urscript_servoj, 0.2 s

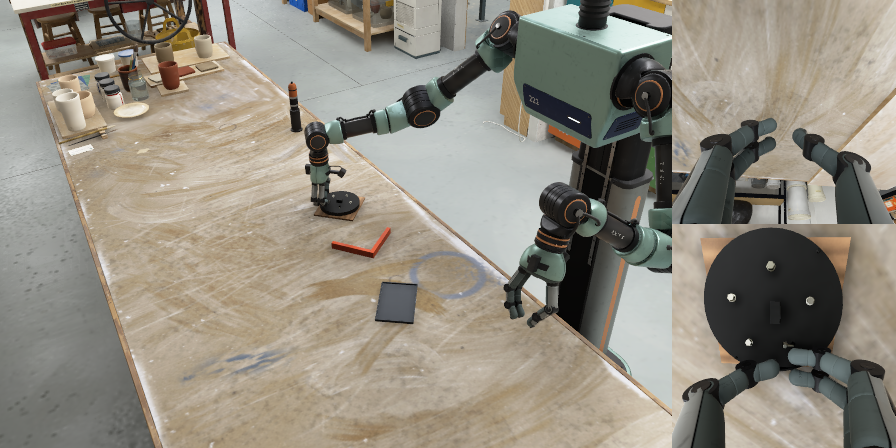R joints 33 29 45 22 -84 -68, 530 -523 23, -3 -4 -100, 67 74 -5, 8, tips 0 -13 130, 12 12 131, -12 12 130. L joints 11 31 120 26 -107 -67, 501 359 226, 36 10 -93, -18 98 4, 17, tips 0 18 146, 12 -16 146, -12 -16 146. Torso joints 752. Base. Camera 1208 1043 1108, -34 -75 -57, -89 45 -6
servoj([0.5831, 0.5133, 0.7887, 0.3805, -1.4659, -1.1888]) # right
rq_move(239) # right
set_thumb([0.000, -0.013, 0.130]) # right
set_index([0.012, 0.012, 0.131]) # right
set_middle([-0.012, 0.012, 0.130]) # right
servoj([0.1983, 0.5408, 2.0914, 0.4535, -1.8718, -1.1746]) # left
rq_move(221) # left
set_thumb([0.000, 0.018, 0.146]) # left
set_index([0.012, -0.016, 0.146]) # left
set_middle([-0.012, -0.016, 0.146]) # left
set_torso([0.752])
set_base([0.000, 0.000, 0.0000])

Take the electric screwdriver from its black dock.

servoj([0.5687, 0.5118, 0.8125, 0.3834, -1.4737, -1.1810]) # right
set_index([0.012, 0.011, 0.131]) # right
set_middle([-0.012, 0.011, 0.130]) # right
rq_move(220) # left
set_index([0.012, -0.015, 0.146]) # left
set_base([0.000, 0.000, -0.0002])
